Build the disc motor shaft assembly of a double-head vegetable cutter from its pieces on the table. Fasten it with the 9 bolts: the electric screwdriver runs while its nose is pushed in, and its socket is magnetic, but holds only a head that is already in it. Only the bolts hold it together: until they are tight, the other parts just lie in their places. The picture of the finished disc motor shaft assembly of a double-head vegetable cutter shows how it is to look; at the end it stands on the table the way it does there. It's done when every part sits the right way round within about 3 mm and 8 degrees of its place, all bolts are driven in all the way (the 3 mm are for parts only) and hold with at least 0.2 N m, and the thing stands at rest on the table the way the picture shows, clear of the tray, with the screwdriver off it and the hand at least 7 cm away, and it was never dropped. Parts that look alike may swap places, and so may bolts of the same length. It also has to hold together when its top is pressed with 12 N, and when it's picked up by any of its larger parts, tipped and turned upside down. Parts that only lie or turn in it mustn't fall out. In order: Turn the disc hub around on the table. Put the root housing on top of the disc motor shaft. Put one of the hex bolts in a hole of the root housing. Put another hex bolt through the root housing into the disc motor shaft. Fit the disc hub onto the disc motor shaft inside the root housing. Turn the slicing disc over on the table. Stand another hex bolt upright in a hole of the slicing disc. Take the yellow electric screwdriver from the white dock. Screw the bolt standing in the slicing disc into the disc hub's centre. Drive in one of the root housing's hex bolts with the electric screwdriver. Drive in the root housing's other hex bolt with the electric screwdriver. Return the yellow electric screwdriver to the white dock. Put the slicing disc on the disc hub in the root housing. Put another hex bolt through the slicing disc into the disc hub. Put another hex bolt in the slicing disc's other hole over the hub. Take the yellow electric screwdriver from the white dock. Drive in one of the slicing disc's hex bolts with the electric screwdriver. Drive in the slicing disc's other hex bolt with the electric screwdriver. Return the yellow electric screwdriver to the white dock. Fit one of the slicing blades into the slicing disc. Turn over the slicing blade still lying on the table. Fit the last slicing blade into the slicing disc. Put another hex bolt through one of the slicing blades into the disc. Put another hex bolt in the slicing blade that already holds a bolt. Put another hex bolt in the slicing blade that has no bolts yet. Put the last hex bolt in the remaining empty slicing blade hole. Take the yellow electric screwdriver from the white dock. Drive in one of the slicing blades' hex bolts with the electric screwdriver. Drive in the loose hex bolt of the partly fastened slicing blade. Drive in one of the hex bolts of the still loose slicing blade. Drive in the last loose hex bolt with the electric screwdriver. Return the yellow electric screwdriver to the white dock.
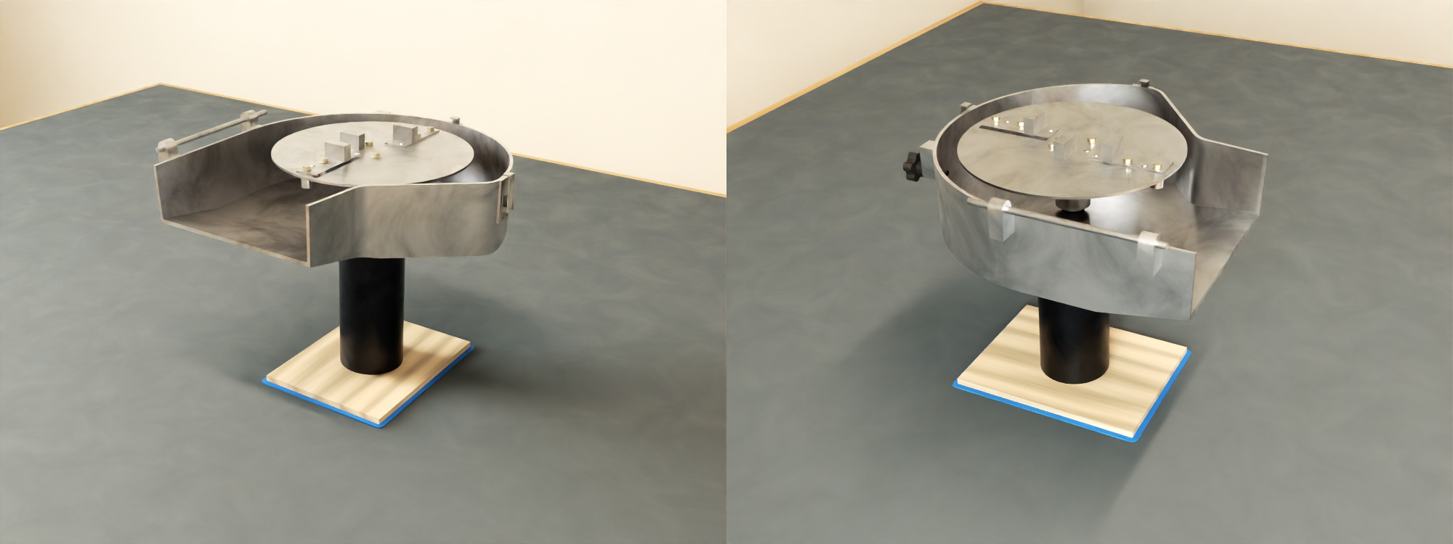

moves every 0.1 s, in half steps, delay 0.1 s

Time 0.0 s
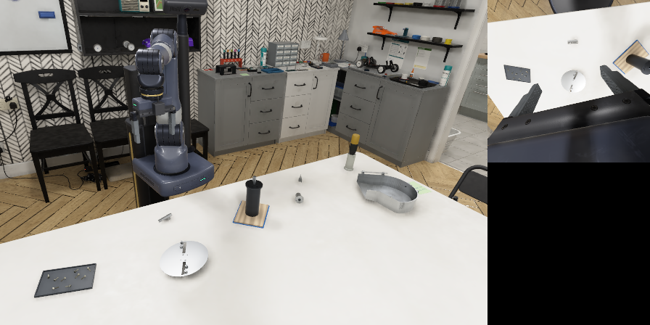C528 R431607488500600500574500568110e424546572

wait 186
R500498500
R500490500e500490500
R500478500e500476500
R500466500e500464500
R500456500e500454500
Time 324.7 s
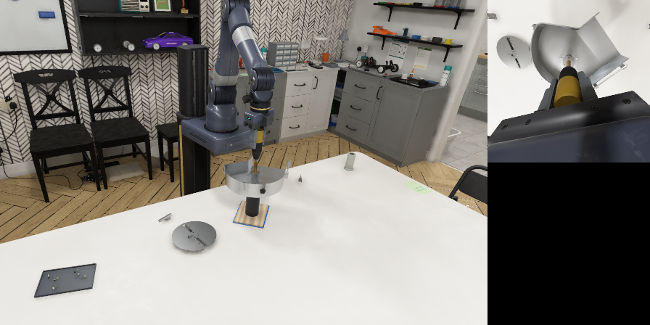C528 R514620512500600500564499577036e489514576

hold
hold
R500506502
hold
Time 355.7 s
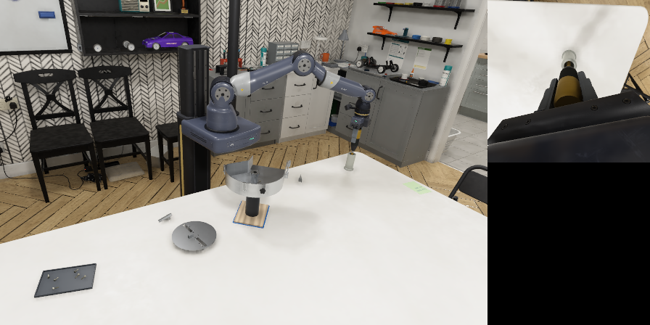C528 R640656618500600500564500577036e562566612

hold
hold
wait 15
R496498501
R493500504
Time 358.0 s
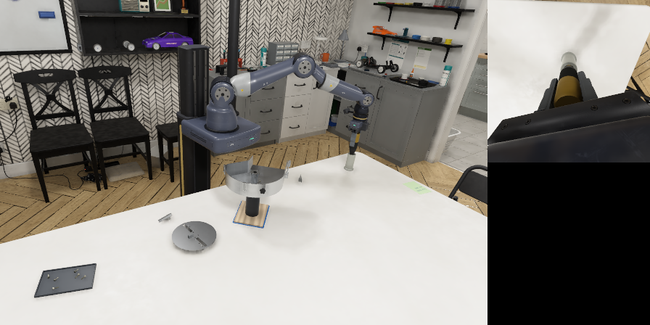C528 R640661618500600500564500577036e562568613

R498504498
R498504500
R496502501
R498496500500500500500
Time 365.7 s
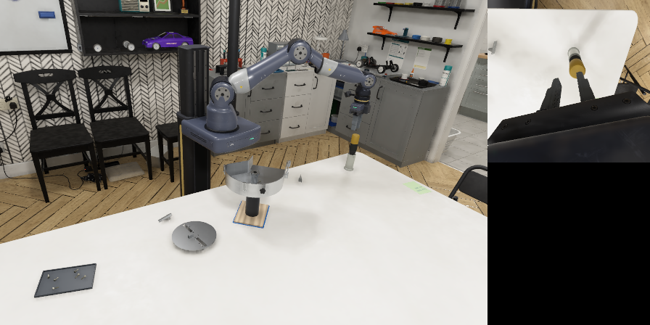C528 R634637614500600500566500575026e555553611

R427472439500512500500
R424476435500514500500
R424480437500514500500
R425482439500514500500
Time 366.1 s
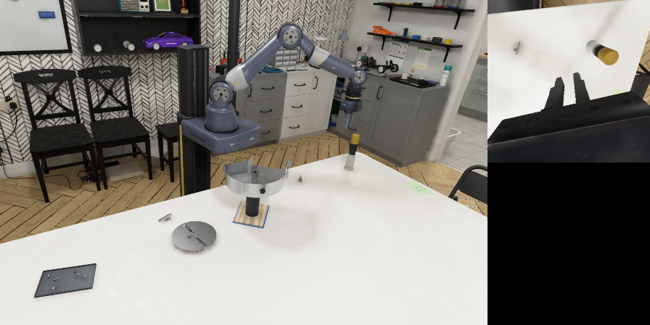C528 R619631601501600500573499568020e544537605

R420484436500516500500
R420488438500516502500
R420490438500518502500
R423490439498518500500
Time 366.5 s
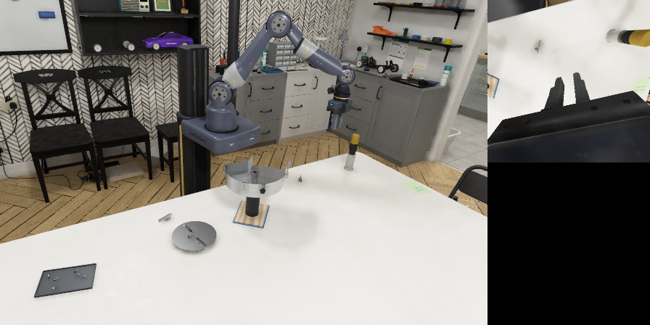C528 R602629587501600501581499559020e532527599

R420490438498518500500
R418490438500520500500
R420492436500520500500
R421494434498520502500
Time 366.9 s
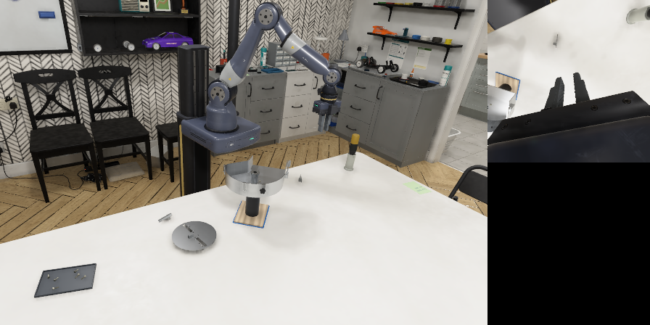C528 R585627573501600501589499546020e520520594

R421496434498522502500
R424496435500522500500
R422498436500522500500
R422498438500522500500
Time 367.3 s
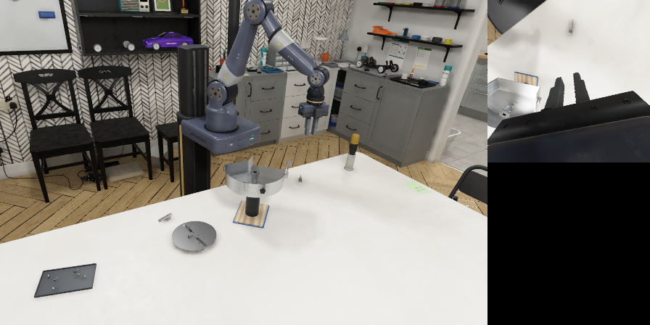C528 R568626559501600501595499531020e510516590

R424498437498522500500
R424500437498522502500
R422502436500524502500
R422502436500524500500
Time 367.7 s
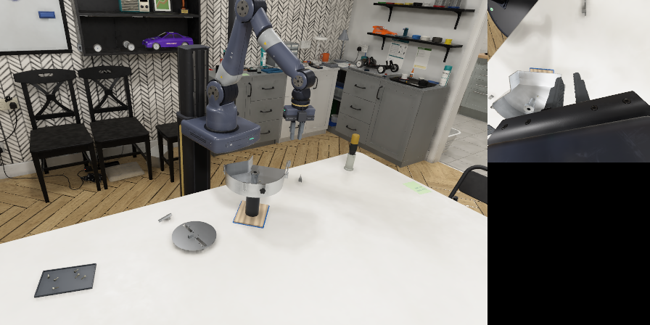C528 R551626545501600500599499515020e503514587

R422504436498522500500
R420504438498522500500
R423504439498524500500
R422506438498524502500
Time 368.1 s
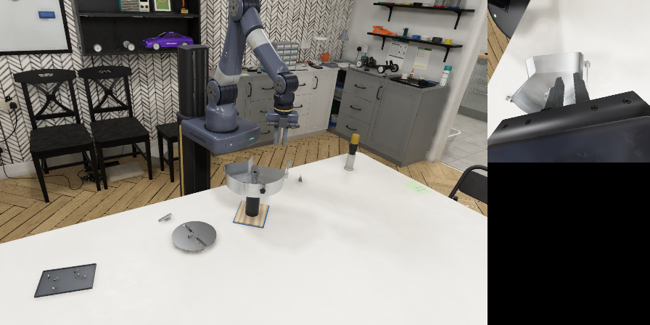C528 R534627531501600500600499497020e496513582

R422510436500522502500
R424514435500522500500
R426514437498522500500
R422514438498522502500
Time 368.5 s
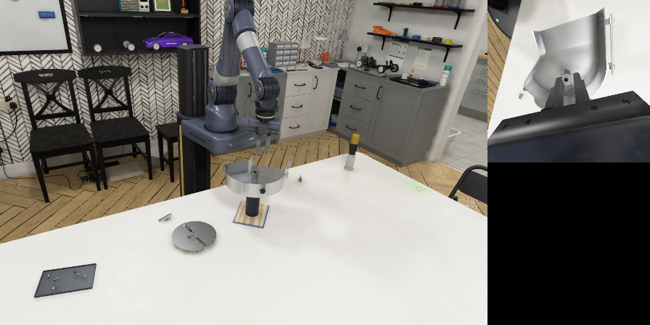C528 R518630517501600500598499480020e492515576

R424516437500522502500
R424520437500522500500
R422522438498522500500
R423524439498520500500
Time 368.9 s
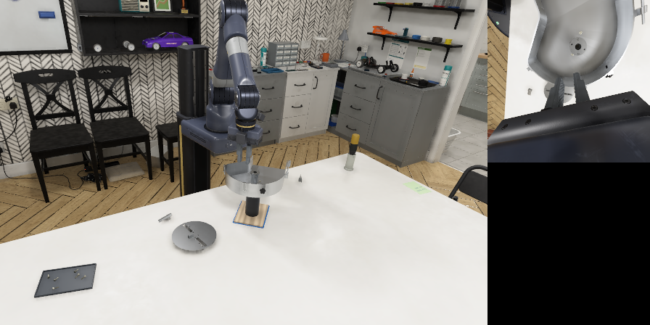C528 R501634504501600500593499463020e487518566

R425528441498520500500
R428534443498520502500
R430538444500518502500
R432542444500518500500
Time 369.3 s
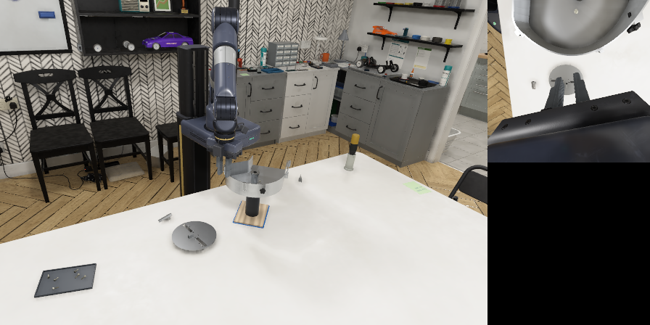C528 R485641491500600500586500450020e481525554

R435548447498516500500
R438556451498516500500
R443564455498516500500
R450572460498516500500
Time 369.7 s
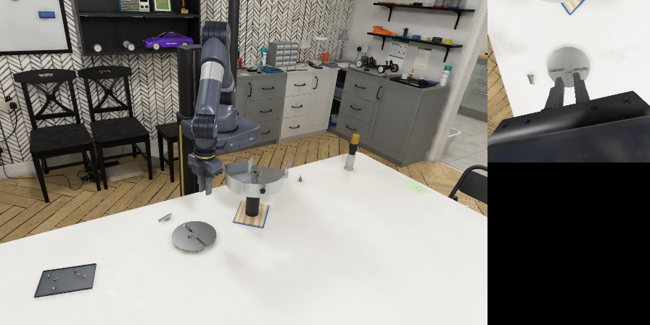C528 R470652479501600500579499439020e474535542

R460580466498514502500
R469586472500512502500
R477588481498510500500
R483584489498510500500
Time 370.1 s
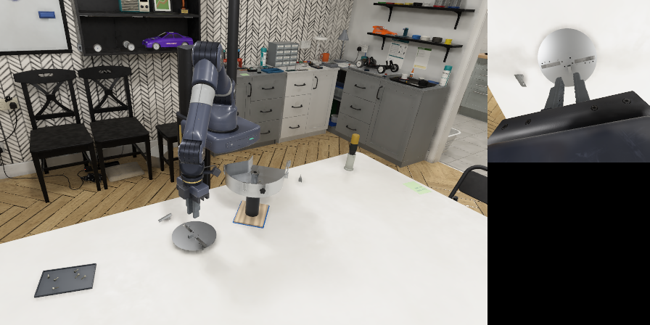C528 R462671472500600500573500432020e469550531

R491572496498508500500
R497558497498506500500
R500534500
R500512502
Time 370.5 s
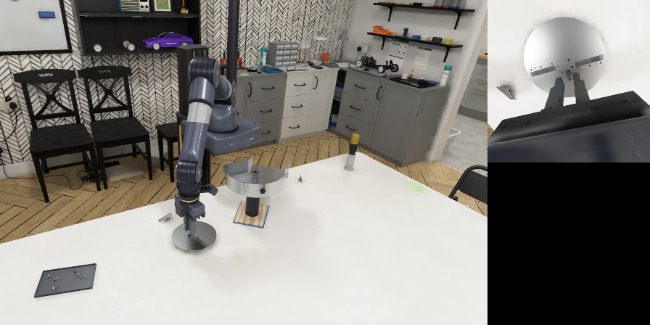C528 R460686470500600500569500427020e467562525

R500500502
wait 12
R500500502
R500506502
R500512502502500498500
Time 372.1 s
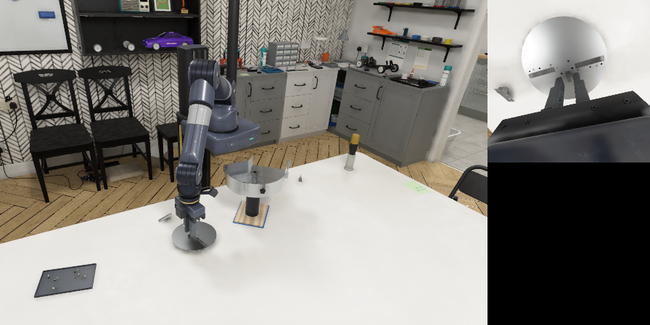C528 R460687470500600499569499428020e467563524

R500514500
R500512500
R500510502
hold
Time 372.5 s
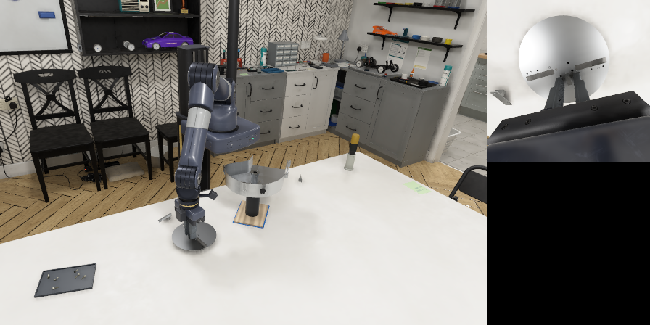C528 R460690470501600500569499428020e466566523

hold
R500500502500500500480
hold
hold
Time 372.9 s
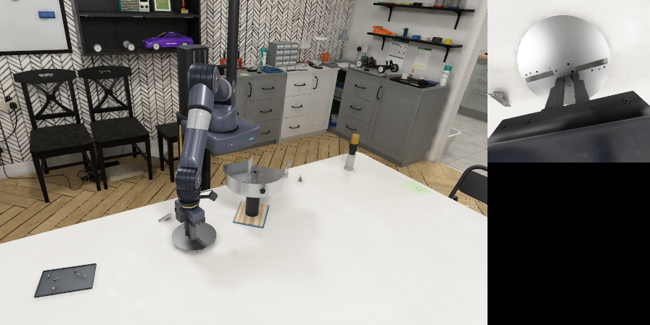C528 R460690470501600500569499428015e466566523

hold
hold
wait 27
R498490502500498500500
R498472502500496500500
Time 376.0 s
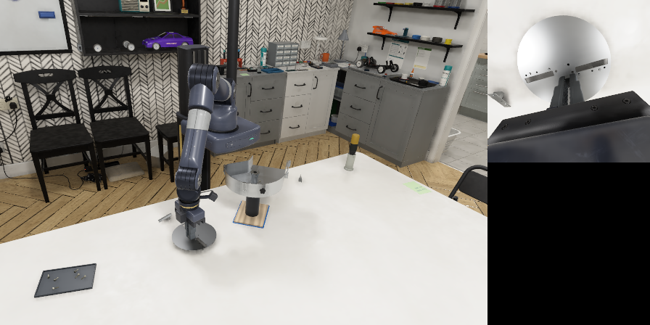C528 R460690470501600500569499428008e466566523

R500448500498490500500
R504426501500480500500
R507414503500472500500
R508410506500464500500
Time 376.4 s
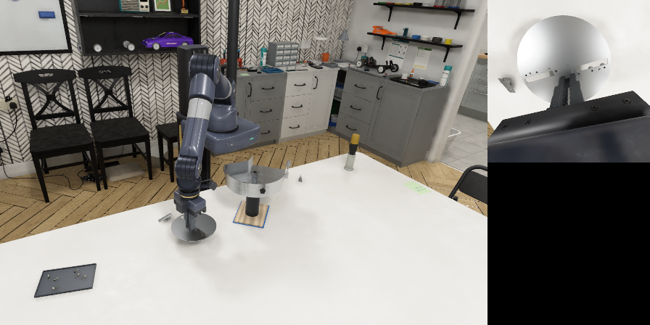C528 R461678470501600500577499436008e467559526

R510410510500458500500
R515410511500454500500
R520414518502450500500
R530416522502448500500
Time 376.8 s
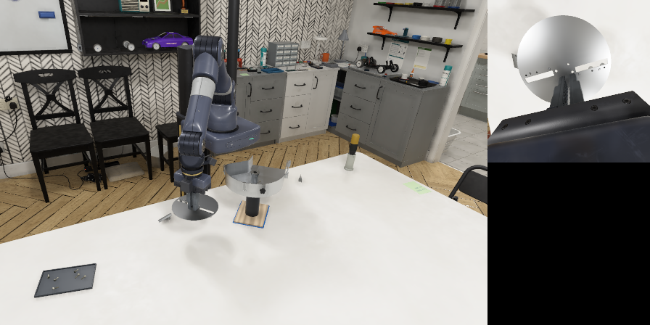C528 R463659472500600500593500464008e469546534

R537418527500444500500
R544426533500442500500
R550432538500440500500
R559438544502438500500
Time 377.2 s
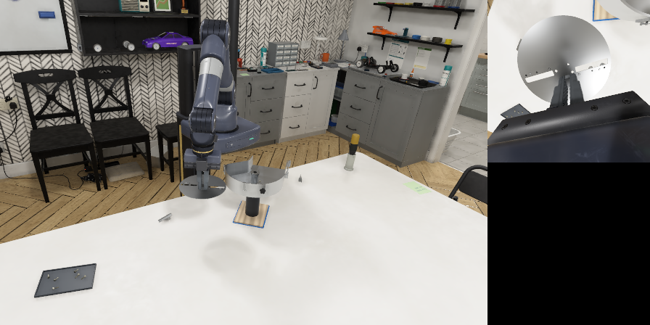C528 R472643478500600500600500507008e474534543

R562448546502440500500
R564456549500440498500
R567462553500440498500
R569468550502442500500
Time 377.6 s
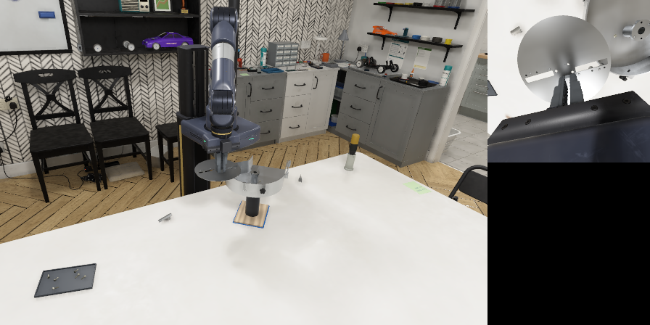C528 R486632488500600500586500551008e480524555

R571474550502444500500
R573480551500444500500
R573488551500448500500
R573498551500454500500
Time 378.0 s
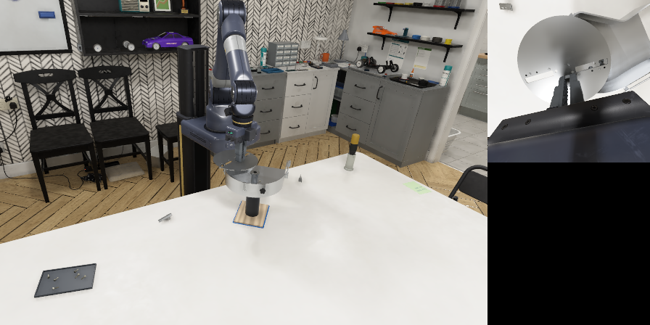C528 R502627499499600501557500582008e486519564

R569508552502458498500
R559522544502466498500
R544538533500472500500
R527552521500478500500
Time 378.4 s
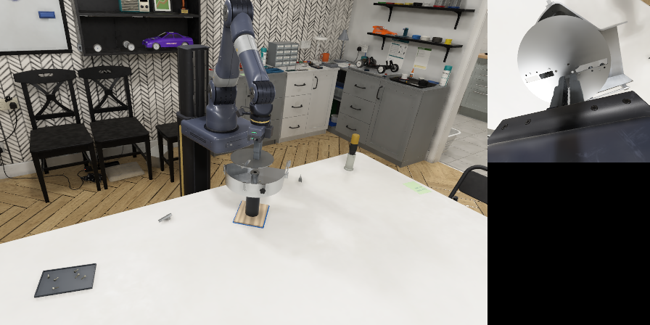C528 R516631509500600501530499595008e492518569

R514554509500486500500
R503548503500494500500
R498536502
hold
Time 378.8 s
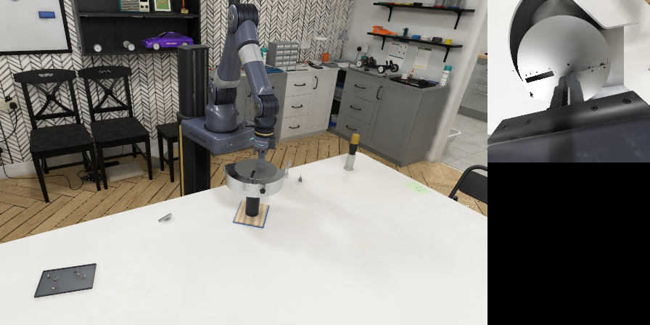C528 R519643511499600501521499598008e496521563

R498502500
hold
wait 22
R498500502500498500500
R497502505
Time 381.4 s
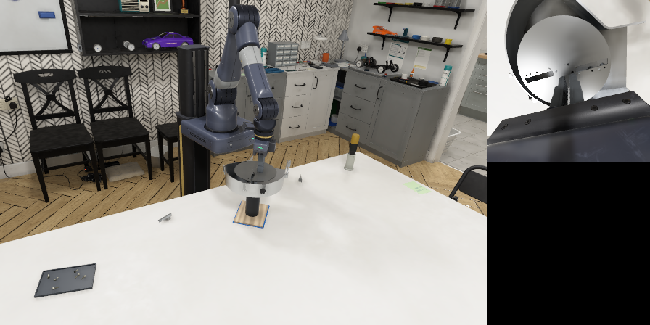C528 R519644511499600501521499598008e497522562

R497502505
hold
R498500500
R498500500
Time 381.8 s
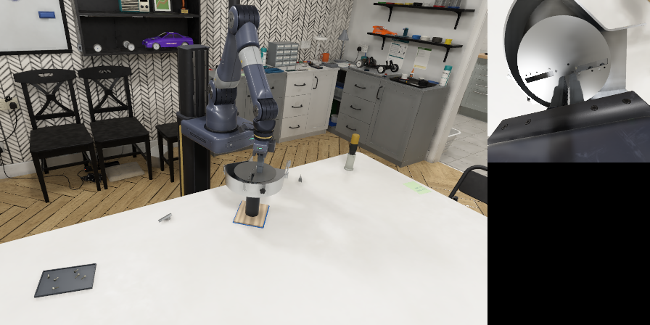C528 R518645512500600501521499598008e497522562

R498500500
R498500500
hold
R498500500
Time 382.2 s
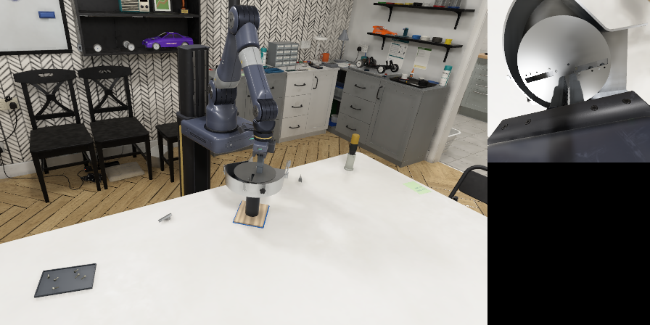C528 R518646512500600501521499598008e497523561

hold
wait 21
R498500500500500500514
R498500500500500500509
hold
